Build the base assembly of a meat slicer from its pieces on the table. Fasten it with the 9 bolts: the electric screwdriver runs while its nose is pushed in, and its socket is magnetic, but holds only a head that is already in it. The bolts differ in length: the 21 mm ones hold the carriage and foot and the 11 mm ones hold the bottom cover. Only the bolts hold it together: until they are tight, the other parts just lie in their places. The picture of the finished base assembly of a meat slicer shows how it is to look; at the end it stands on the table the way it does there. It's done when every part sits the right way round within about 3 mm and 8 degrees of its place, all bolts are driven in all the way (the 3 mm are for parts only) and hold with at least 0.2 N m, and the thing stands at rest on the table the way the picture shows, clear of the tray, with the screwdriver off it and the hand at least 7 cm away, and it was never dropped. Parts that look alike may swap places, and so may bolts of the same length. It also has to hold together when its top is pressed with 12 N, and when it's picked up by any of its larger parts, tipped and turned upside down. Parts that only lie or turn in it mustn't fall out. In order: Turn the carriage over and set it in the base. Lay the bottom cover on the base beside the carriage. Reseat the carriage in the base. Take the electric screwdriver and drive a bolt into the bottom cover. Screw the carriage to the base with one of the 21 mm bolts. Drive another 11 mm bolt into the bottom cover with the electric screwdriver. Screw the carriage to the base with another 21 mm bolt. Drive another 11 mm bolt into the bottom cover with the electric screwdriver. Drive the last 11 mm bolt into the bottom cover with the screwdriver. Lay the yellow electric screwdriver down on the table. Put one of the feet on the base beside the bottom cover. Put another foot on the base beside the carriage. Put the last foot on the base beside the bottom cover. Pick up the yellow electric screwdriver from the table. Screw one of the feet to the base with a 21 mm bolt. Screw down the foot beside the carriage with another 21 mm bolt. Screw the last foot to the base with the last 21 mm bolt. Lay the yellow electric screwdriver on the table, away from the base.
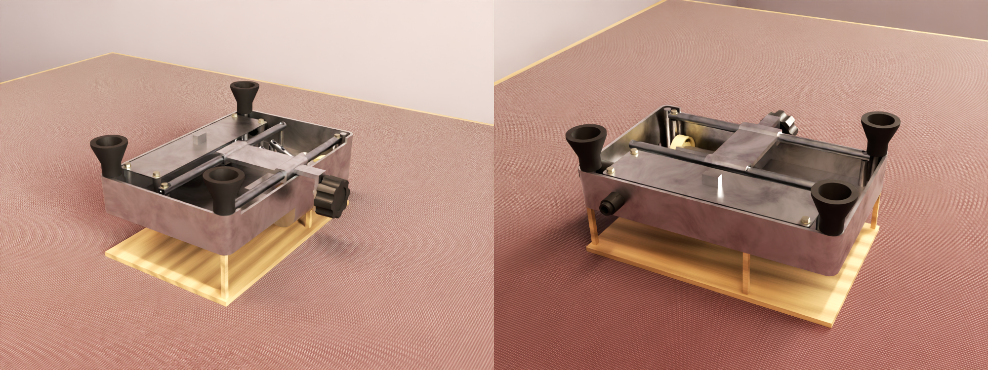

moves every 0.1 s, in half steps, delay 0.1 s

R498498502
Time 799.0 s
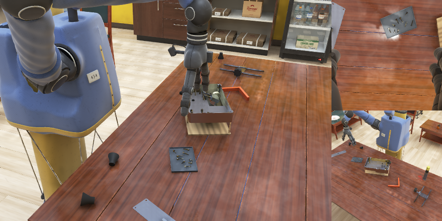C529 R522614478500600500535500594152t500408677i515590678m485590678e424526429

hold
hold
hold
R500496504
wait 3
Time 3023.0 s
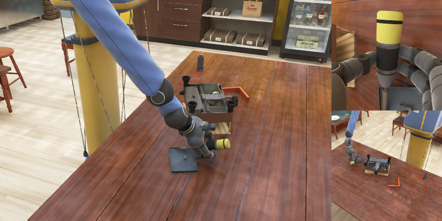C529 R541674497551573546492557418030t500474677i515527678m485527678e429523492

R486494502
R490494502
R492494502
R494494502e514502502
hold
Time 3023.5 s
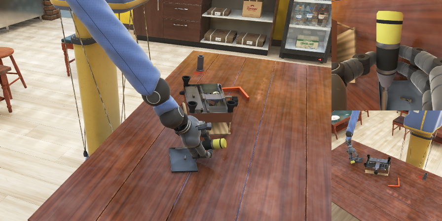C529 R538674497551573546492557418030t500474677i515527678m485527678e427522492

hold
hold
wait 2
R498494502
hold
hold
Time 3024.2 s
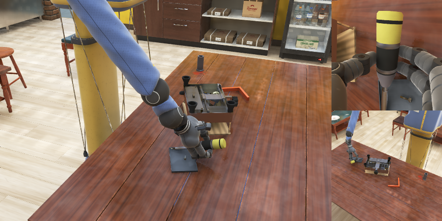C529 R538674497551573546492557418030t500474677i515527678m485527678e428521492

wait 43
R500496502500498502500
R500496504
R500496504500498502500
R500498504502498502500
R502498504502498502500
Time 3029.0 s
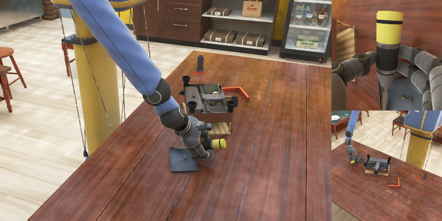C529 R538674497549574546492557418030t500474677i515527678m485527678e429521492

R500498504500498504500
R500498504500496504500
hold
R500498502500498502500
R500498502500498502500
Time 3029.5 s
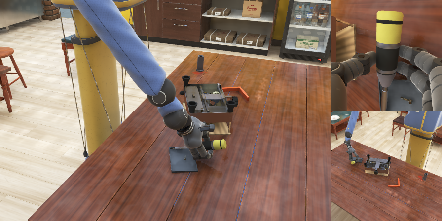C529 R538675498546574549493558419030t500474677i515527678m485527678e432521493

R500496504500498502500
hold
R498494502
hold
hold
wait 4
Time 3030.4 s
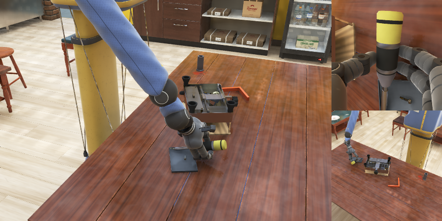C529 R538676498545575549493558419030t500474677i515527678m485527678e434522493

hold
hold
hold
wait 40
R498498502496504506500
R498502500490508512500
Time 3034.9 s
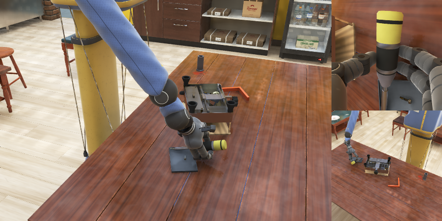C529 R538676498545575549493558419030t500474677i515527678m485527678e434522493

R498500502486508510500i500484495
R498496504484506508500
R498494506482504508500
R498496506484504510500
R500496506484504510500
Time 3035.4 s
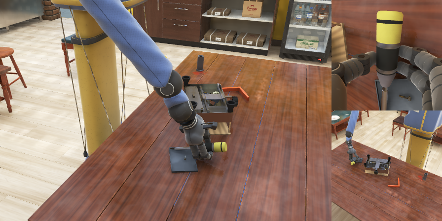C529 R539677498541584537483547413030t500474676i515527678m485527678e434518492

R500496508482504508500
R500496508482504508500
R500494506484502506500
R500494508484502506500
R500494508482504506500
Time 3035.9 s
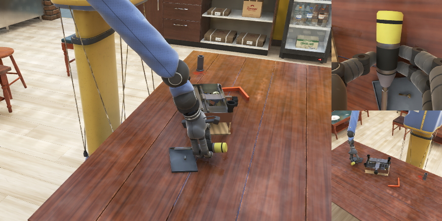C529 R539677498535591523477532408030t500474677i515527678m485527678e435515492

R500494508482504506500
R498494508482502506500
R498494508482502506500
R498494508482504506500
R498494510482504506500e514510502
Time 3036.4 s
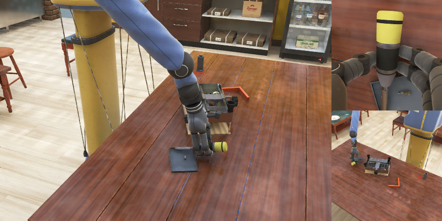C529 R539677499531595507473515405030t500474677i515527678m485527678e438514492

R498494508482504506500
R498494508484504506500
R502492508482502504500
R502494510482502506500
R502496508482504506500
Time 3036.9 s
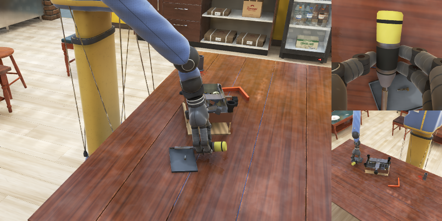C529 R539677500526596491470499405030t500474677i515527678m485527678e441515492

R502496508482504504500
R502496508482504504500
R500496506482504506500
R500494508482502506500
R500494508482502504500
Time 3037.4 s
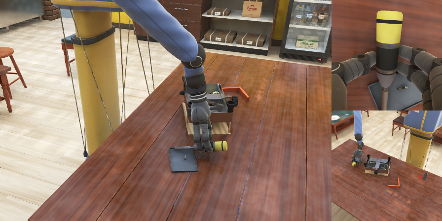C529 R540677501520595474467482407030t500473677i515527678m485527678e450516494

R500496508482504504500
R500498508482504506500
R500496508482504506500
R500494506488502502500
hold
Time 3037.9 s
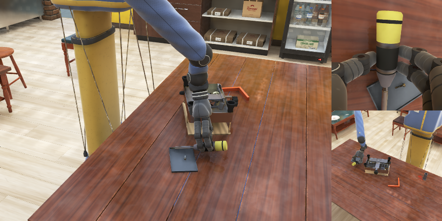C529 R540677502515590459466466412030t500473677i515527678m485527678e461518496

hold
hold
hold
hold
hold
hold
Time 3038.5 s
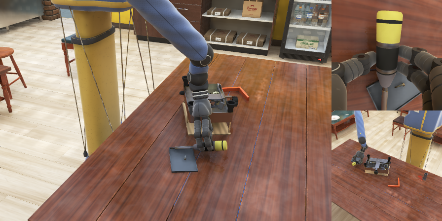C529 R540677502515589457466464413030t500473677i515527678m485527678e462519497

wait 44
R500492504
R504486502
R508482502
R506480504504498498500
R502480506512496494500
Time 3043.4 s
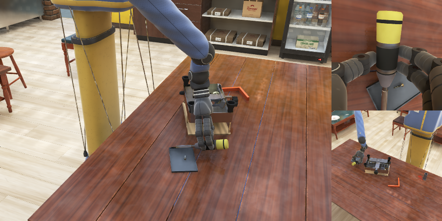C529 R541675502515589458466465413030t500473677i515527678m485527678e462518497

R498478508518494490500
R494476510522492486500t500521492
R496474512524490484500
R498474510524490484500
R500478510522490486500
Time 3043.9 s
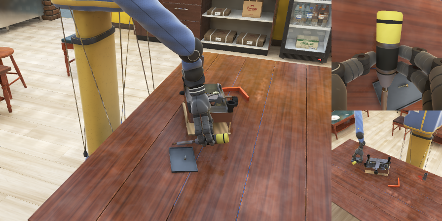C529 R541671504527593475470484406030t500473677i515527678m485527678e446514493

R500482510518492488500
R500486508514494490500
R498488506510496494500
hold
hold
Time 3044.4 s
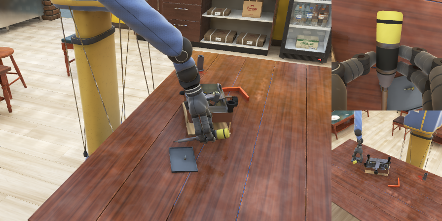C529 R542668506535593489474499403030t500473677i515527678m485527678e434512491

hold
hold
hold
hold
hold
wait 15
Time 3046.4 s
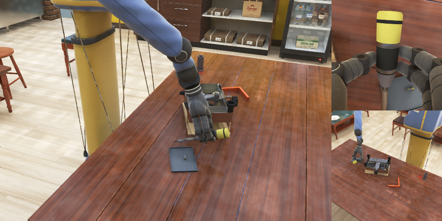C529 R542668506536593489474499403030t500473677i515527678m485527678e433512491

hold
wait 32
R496480502504506498500
R494460500508514496500
R490440494512522494500
R488426492514528492500
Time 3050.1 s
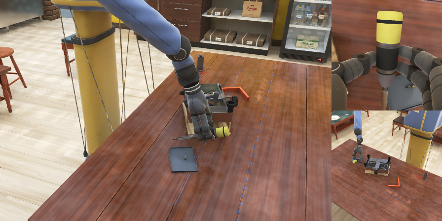C529 R541665506536593490469502405030t500473677i515527678m485527678e429511491

R486418490516530490500e436476501
R488416488516532490500
R490416488516532490500
R490416488516532492500
R490422488518532492500
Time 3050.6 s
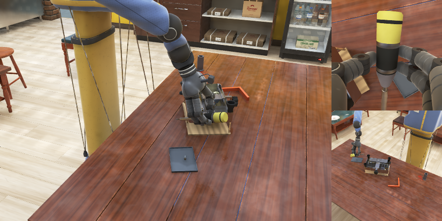C529 R538645502542590492445519419030t500473677i515527678m485527678e411506491

R492430492518532494500
R492438494520530496500
R494448496522530498500
R496454496522530498500
R498458500522530500500
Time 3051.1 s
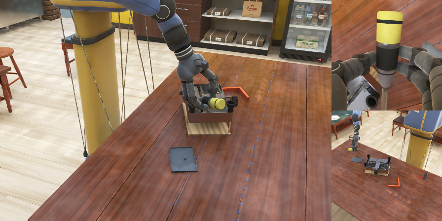C529 R536628500545589496425535443030t500473677i515527678m485527678e399503493

R498458500524530500500
R496458498524528500500
R492458498524528500500
R494458498522530500500
R496458502522530500500
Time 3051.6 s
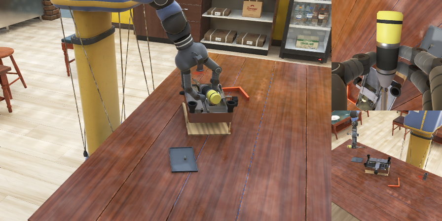C529 R535618499545589503414544475030t500473677i515527678m485527678e393502494

R498462504524528502500
R498468506524528506500
R500472506524528508500
R500474506522528508500e510490498
R500474504522528508500
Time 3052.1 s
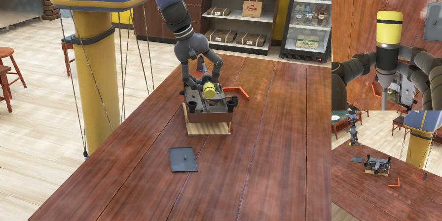C529 R534610499544589511410543509030t500473677i515527678m485527678e392502495

R500472506524526508500
R500474508524526508500
R500472508524528508500
R500474506524528508500
R502474506524528508500
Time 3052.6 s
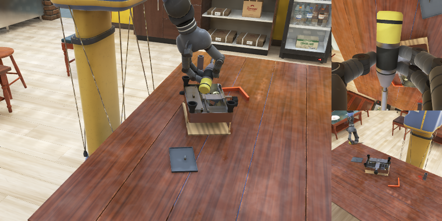C529 R535604501541589519414531541030t500473677i515527678m485527678e393500494

R502472508524528508500
R502474510522526510500
R500476510522526510500
R502480510524526512500
R504484510524526514500
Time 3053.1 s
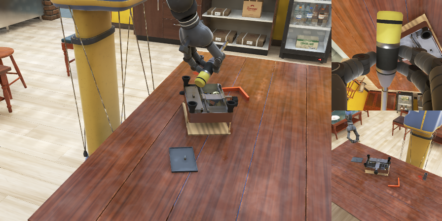C529 R535598502540587528426512567030t500473677i515527678m485527678e395499494

R506484512524524516500
R504484512524524516500
R504484514522524516500
R502484514522524516500e520492496
R504484514524526514500
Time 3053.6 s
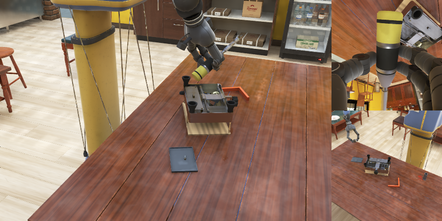C529 R537595505536585539444486582030t500473677i515527678m485527678e400499493

R506484512524526514500
R504488512522524516500
R504486512522524516500
R504486514524524516500
R504486514524524516500
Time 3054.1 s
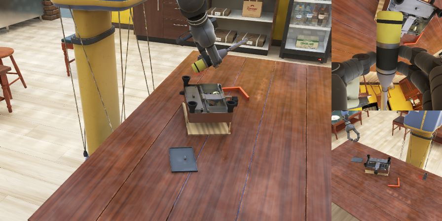C529 R538592508534581548469461587030t500473677i515527678m485527678e403498492

R504488514524524516500
R504490514522522516500m500483494
R506490514522522518500
R506492516524520520500
R506494516524520522500
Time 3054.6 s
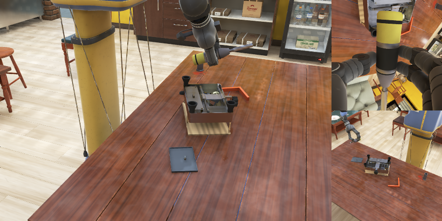C529 R540590512534574558495440580030t500473677i515527678m485527678e406499492

R506494518524518522500
R504496518524518520500e526500498
R504496518524520520500
R504496518524520522500
R506498518524520522500
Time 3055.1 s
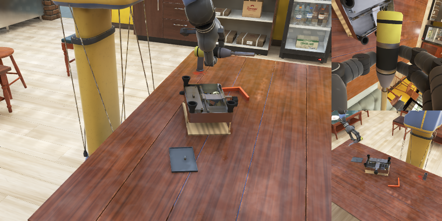C529 R542589516531566568522425562030t500473677i515527678m485526678e411499491

R508496516524518520500
R506496516524518520500
R504496516524520520500
R504496518524520520500
R504496518524518522500
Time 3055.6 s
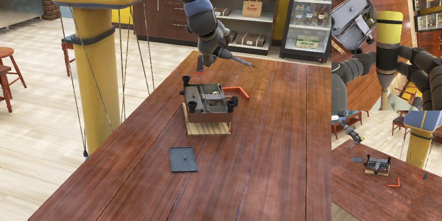C529 R544590520532556577547421538030t500473677i515527678m485526678e414502491

R506498518524518522500
R508504518524516522500e508512498
R508508520526514522500
R508508522528512522500
R508512524528512524500
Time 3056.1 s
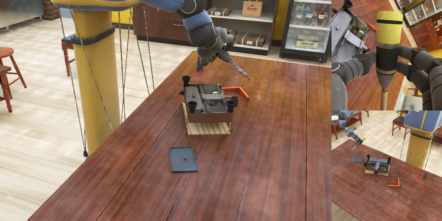C529 R547591524533544583568427511030t500473677i515527678m485526678e415506491

R508518524528510524500
R508516522528510522500
R508516522528512522500
R508516522526512522500
R508514524526510524500
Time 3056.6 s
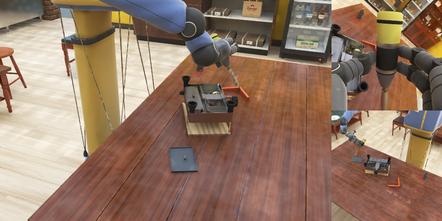C529 R550596530534528590582445487030t500473677i515527678m485526678e419514492

R508514522528510524500
R506516522528510522500
R506516522528512522500e494544508
R508514522526512522500
R506512520526510522500
